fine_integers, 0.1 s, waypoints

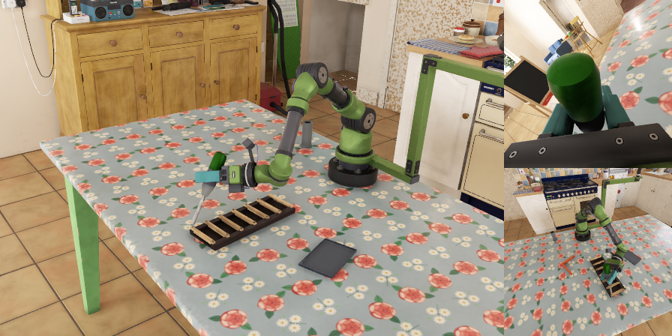R 586 -13 151, 62 -75 -21, -74 -49 -46, 42. Camera 1245 1129 814, -53 -73 -43, -82 58 2
58586,-1329,15089,17598,-14358,17962,4224

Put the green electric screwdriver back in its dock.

57183,-2228,16921,17602,-14363,17957,3259
